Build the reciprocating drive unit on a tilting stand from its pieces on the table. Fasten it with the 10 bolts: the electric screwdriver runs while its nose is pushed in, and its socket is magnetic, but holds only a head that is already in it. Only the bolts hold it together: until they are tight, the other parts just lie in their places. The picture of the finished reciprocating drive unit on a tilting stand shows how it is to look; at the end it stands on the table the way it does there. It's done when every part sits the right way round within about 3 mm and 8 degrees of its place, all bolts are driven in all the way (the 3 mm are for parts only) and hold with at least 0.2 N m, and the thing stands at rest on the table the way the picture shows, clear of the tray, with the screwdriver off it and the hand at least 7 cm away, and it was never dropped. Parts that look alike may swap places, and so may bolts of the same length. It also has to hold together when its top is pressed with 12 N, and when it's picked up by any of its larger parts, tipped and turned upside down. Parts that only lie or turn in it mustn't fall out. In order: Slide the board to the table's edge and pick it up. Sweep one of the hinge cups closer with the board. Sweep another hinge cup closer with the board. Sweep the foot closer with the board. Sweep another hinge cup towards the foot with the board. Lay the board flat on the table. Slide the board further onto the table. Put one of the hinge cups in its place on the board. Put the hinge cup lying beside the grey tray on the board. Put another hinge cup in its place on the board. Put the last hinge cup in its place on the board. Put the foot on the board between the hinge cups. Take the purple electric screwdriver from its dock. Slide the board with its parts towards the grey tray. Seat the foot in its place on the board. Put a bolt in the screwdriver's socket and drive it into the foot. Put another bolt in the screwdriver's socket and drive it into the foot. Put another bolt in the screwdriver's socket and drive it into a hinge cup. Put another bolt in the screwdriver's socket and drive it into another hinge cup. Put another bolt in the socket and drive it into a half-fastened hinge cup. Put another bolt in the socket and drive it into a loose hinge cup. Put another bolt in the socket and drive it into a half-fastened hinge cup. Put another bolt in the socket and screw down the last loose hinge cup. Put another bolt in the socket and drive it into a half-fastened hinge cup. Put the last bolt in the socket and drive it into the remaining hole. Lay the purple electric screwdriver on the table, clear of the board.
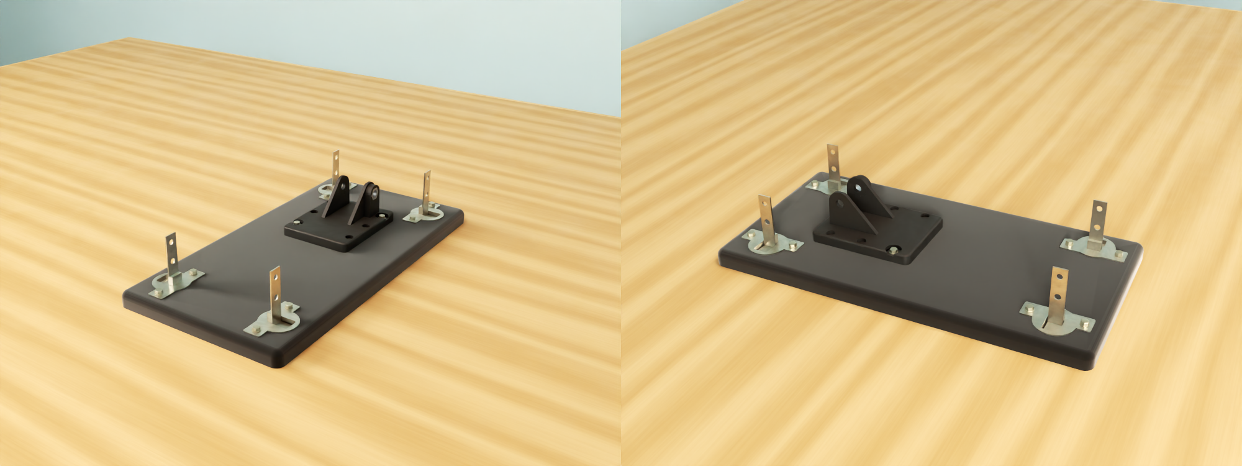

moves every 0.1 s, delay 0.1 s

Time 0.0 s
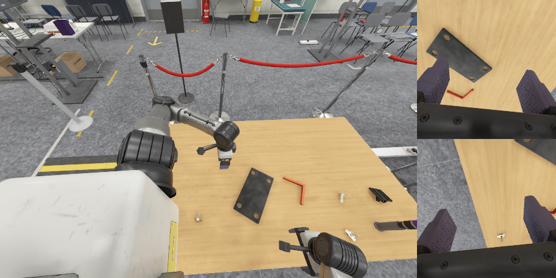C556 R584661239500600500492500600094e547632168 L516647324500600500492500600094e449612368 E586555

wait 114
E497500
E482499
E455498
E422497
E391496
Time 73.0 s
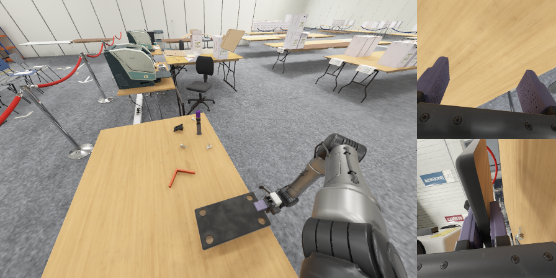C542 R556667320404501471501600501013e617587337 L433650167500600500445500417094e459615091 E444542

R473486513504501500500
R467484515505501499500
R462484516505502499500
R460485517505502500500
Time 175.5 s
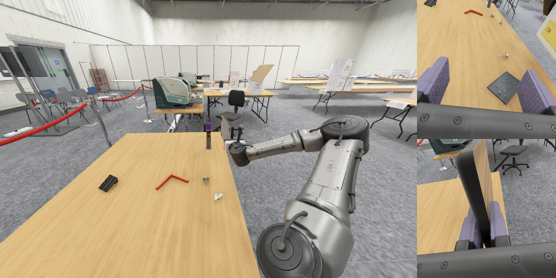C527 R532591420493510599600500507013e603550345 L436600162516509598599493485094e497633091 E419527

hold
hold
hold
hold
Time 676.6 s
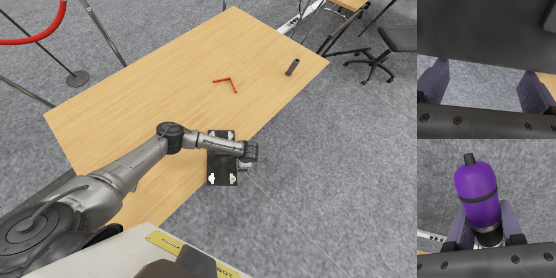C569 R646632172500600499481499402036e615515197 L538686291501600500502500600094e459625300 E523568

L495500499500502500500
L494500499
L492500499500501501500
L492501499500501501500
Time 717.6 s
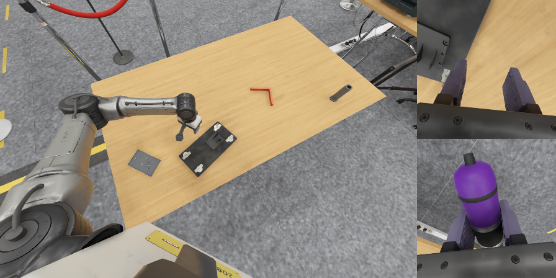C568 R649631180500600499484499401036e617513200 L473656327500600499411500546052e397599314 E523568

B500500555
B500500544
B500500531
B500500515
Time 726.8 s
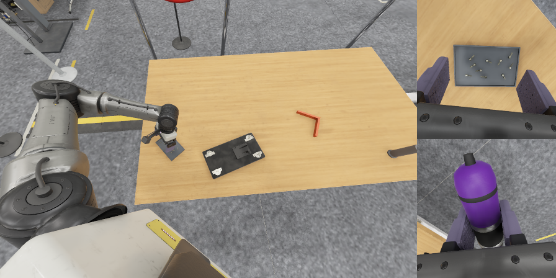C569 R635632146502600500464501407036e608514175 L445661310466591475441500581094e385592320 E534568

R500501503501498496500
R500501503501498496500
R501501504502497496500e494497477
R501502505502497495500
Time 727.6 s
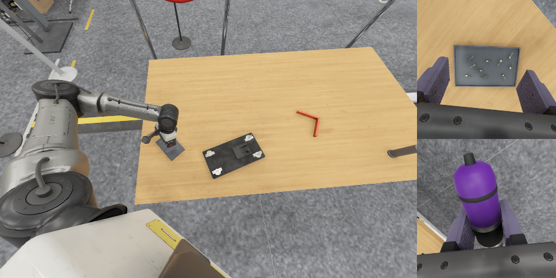C569 R636634151516599505473510404036e602511152 L445660310466591475441500581094e385592320 E534568

R502502511504495493500
R503502513504494492500
R504502515504494491500e491513466
R504502516504494491500
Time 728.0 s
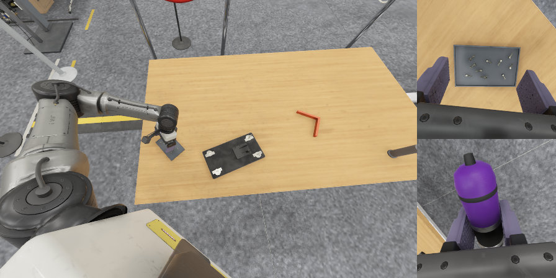C569 R637636156527595513482518403036e598516137 L445661310466591475441500581094e385592320 E534568

R505501518505493491500
R506500520506493490500
R506499522507493490500
R506498523507492490500
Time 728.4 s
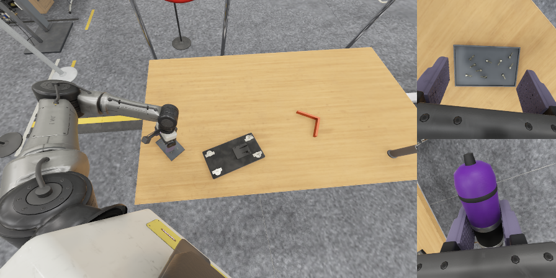C569 R639637164539589523495527404036e594525123 L445661310466591475441500581094e385592320 E534568

R507497524507492490500
R507495526508492490500
R507493528509492490500
R508492529509492489500
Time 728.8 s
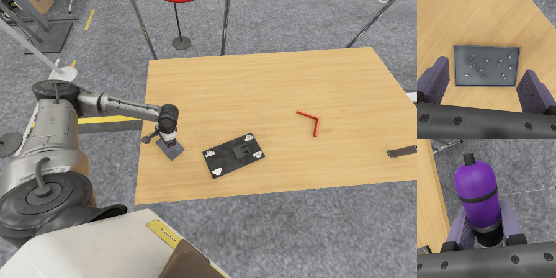C569 R642635175548579538511537408036e592536114 L445661310466591475441500581094e385592320 E534568

R508490531509492489500
R508488533510492490500
R508484534510492490500
R509480537511492490500e505522498
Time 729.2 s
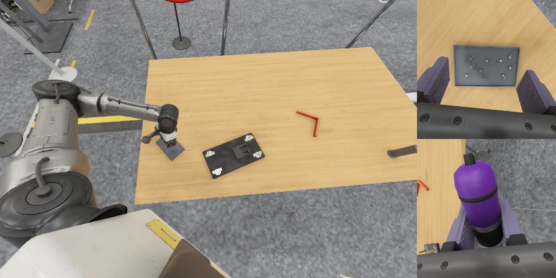C569 R645632187554567552527545415036e592545111 L445661310466591475441500581094e385592320 E534568

R509475541512491490500
R510464551515490488500e511523505
R510450561517490487500
R507447556516491489500e516512515
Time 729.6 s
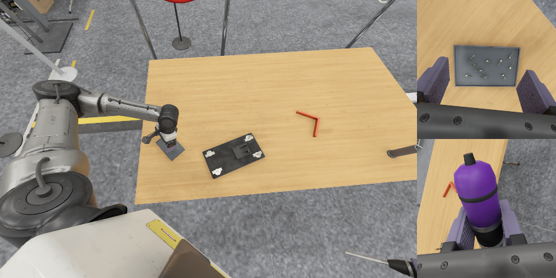C569 R650618209554542572548555432036e597557112 L445661310466591475441500581094e385592320 E534568

R504455542512494493500
R501464528508496495500
R500468522506497496500e507498508
R500472519505498497500
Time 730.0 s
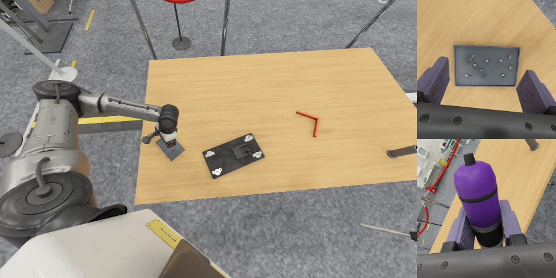C569 R651600226551524582560559445036e602558117 L445661310466591475441500581094e385592320 E534568

R500476516505499498500
R499480513504499498500
R498482510503499498500
R499485507502499498500
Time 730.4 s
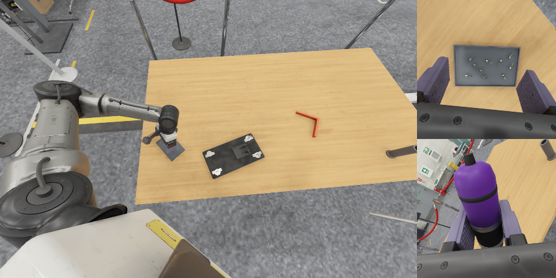C569 R651592232550518584563560450036e603559119 L445662310466591475441500581094e385593320 E534568

R500488505502499499500
R500493503
hold
hold
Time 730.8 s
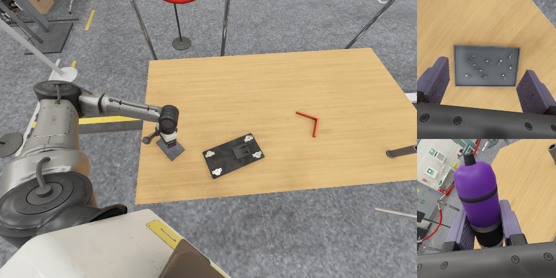C569 R651587235550515585564560452036e604559120 L445662310466591475441500581094e385593320 E534568

R500499500
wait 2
R500500500
R499501502
R498502506500499499500
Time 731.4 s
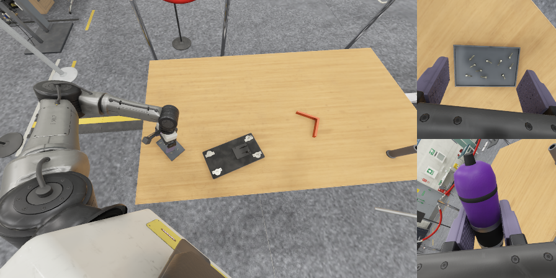C569 R651587235550515585564560452036e604559120 L445662310466591475441500581094e385593320 E534568

R496504512500497498500
R494507517500496498500
R491509522499495497500
R487511528499494496500
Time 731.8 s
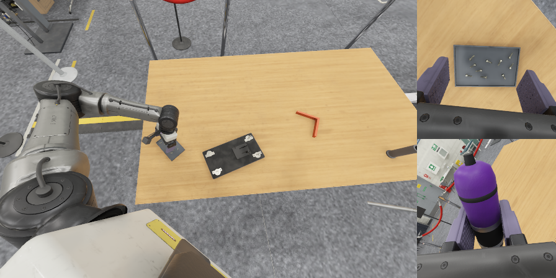C569 R648590241546514588568558455036e607562123 L445662310466591475441500581094e385593320 E534568

R483512533499493496500
R479512538499492496500
R474513543499490495500e517521532
R468512547499488494500e518518538
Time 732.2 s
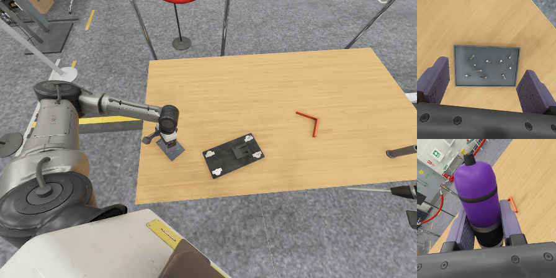C569 R639597258535513593577552463036e615572136 L445662310466591475441500581094e385592320 E534568

R463510551500487493500e518513543
R457509554500486492500
R450507554500485492500e515506553
R445506553501484492500e512501556
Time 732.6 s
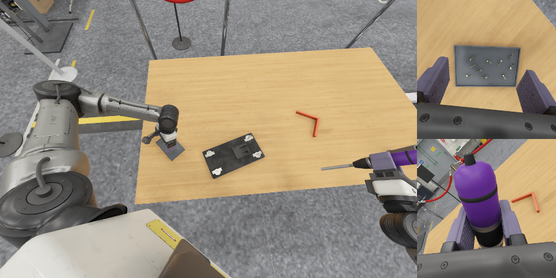C569 R620601281516511598589542481036e622577157 L445662310466591475441500581094e385592320 E534568

R442502551501483492500e509499558
R438502548501483492500e505497559
R435501544502483492500e501495560
R432498540503482492500e497493560
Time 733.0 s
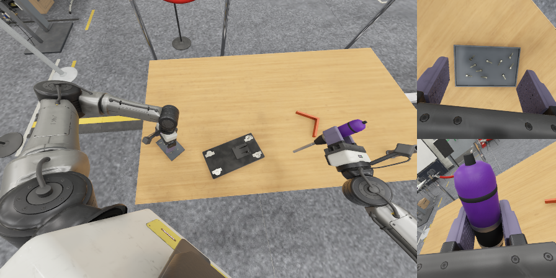C569 R594602302492508599595530505036e625576183 L445662310466591475441500581094e385592320 E534568

R430499535503482493500e493494558
R429497530503483493500e489493557
R429496526504483493500e486493555
R430498521504483494500e483494551 Le499501500
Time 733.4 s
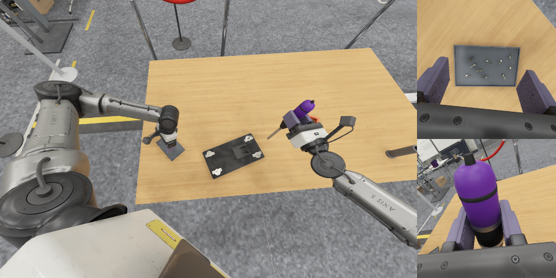C569 R567602315470505595594520528036e622574202 L445663310466591475441500581094e385593320 E534568

R432497515505483494500e481494547
R436497511505484495500e479495543
R440502507504486496500e479498539
R444500504504487496500e479497534 Le500498500
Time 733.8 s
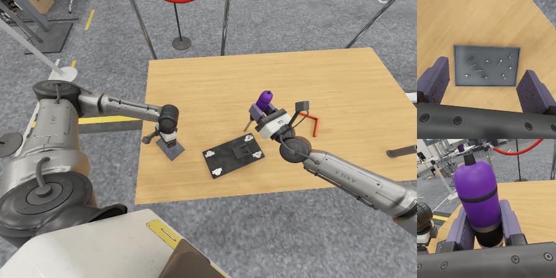C569 R535600322446502584584509553036e612570227 L445661310466591475441500581094e385592320 E534568

R450503501504488496500e480500529
R457499499504489497500e482498525
R465504498503491498500e484500520
R472502497503492499500
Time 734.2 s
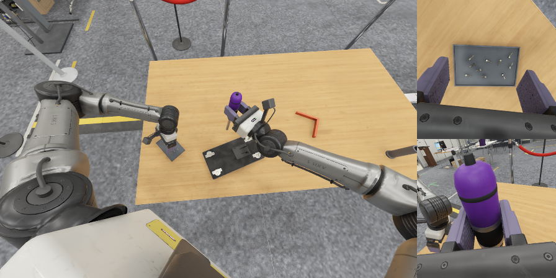C569 R515604322433501574574502567036e604571238 L445663310465591475441500581094e385593320 E534569

R478499498502494499500e490498512
R486503498501496499500
R494499499
hold
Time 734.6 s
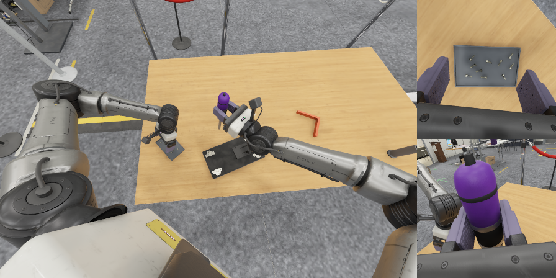C569 R509602321429500570570499571036e601570242 L445661310466591475441500581094e385592320 E534568

hold
R500500500
hold
hold
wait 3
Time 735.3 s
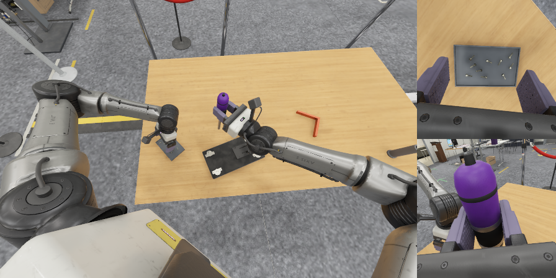C569 R509602321429500570570499571036e601570242 L445661310466591475441500581094e385592320 E534568

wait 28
L500500501500500499460
R498502501 L500503502501502497460
R496505503 L499507504503504494460
R493511506 L498513508505507489500
R489516509 L498518512508511483460
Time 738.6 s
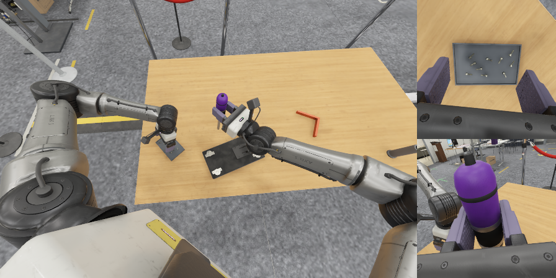C569 R508604321428500570570499572036e600571242 L445663311469593478444501583088e383592320 E534568

R486520510 L497523514510513480460
R486520509 L496526514511514479460
R490516507e489511509 L497526511510512482460
R494510505 L498525507508509487460
